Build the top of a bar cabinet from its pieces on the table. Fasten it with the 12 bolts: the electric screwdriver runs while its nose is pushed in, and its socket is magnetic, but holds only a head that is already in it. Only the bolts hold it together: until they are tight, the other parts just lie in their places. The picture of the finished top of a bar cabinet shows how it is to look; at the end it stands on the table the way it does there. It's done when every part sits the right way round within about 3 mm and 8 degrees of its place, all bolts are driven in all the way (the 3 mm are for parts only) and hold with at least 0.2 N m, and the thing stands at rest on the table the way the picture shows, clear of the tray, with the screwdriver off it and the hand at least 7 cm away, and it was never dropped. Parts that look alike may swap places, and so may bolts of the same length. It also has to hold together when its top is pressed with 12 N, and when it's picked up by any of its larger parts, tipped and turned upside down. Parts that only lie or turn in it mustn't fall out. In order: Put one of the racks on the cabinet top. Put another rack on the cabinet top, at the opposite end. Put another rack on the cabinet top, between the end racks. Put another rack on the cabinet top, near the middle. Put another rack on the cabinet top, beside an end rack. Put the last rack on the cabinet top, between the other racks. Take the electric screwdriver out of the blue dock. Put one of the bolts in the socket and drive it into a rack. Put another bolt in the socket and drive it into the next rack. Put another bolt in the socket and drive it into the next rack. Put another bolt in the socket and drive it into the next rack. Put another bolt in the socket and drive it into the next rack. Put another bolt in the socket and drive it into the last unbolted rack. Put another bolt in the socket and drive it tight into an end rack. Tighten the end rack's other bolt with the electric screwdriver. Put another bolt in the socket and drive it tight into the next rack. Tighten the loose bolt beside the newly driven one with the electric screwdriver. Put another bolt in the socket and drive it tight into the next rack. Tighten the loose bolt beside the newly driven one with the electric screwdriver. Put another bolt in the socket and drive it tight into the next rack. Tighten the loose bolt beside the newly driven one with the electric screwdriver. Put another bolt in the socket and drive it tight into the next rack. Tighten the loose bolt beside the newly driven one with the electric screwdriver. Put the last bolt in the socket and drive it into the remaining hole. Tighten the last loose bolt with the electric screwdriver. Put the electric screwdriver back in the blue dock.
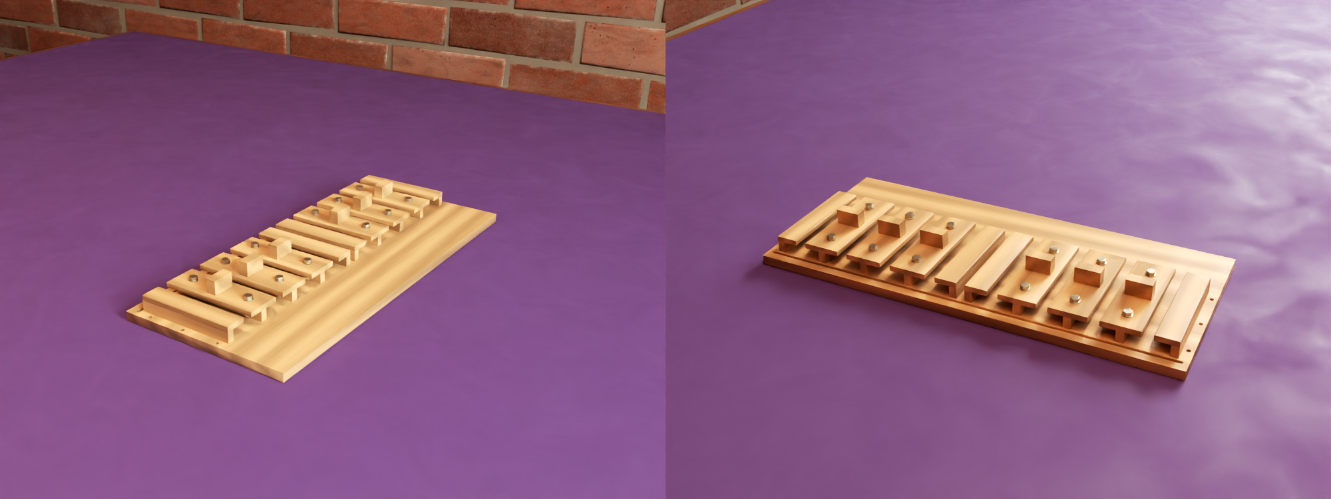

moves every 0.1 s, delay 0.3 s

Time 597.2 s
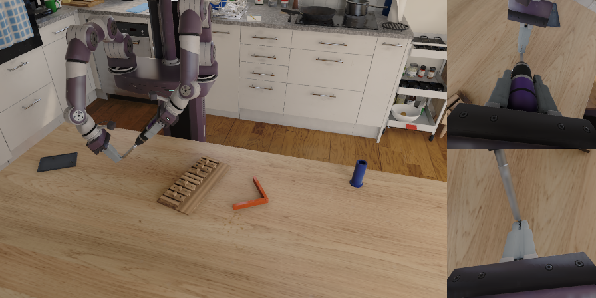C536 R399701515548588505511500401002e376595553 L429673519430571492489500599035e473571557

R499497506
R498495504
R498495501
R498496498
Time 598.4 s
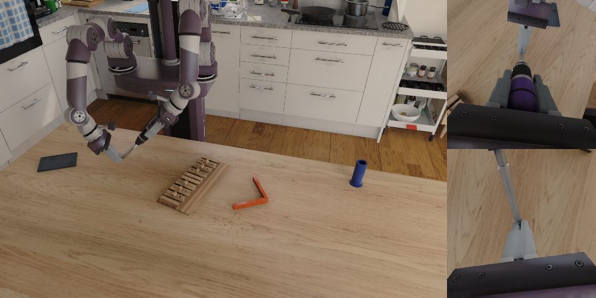C536 R399701515548588505511500401002e377595554 L429673519430571492489500599035e473571557

R498497499
R499498498
R501501499
R502501500
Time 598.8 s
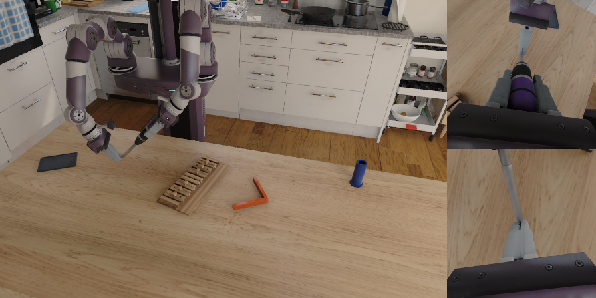C536 R398700515548588505511500401002e376594554 L429673519429570492489500599035e474571557

R502501501
R501500502 L500498501
R500498502 L500498501495505500500
R500497502 L500498501490510499500
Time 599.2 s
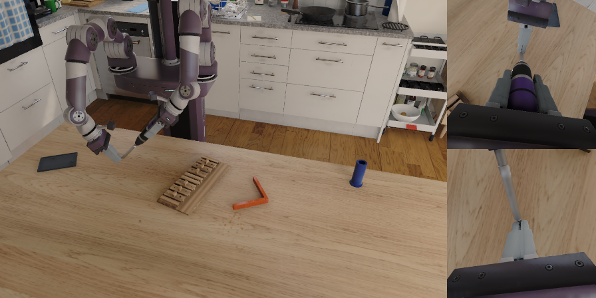C536 R399701515548588505511500401002e376595553 L429673519430571492489500599035e473571557

R500497501 L500498501487513499500
L500499501486514499500
R500498501 L500499501486514499500
L499499501486514498500
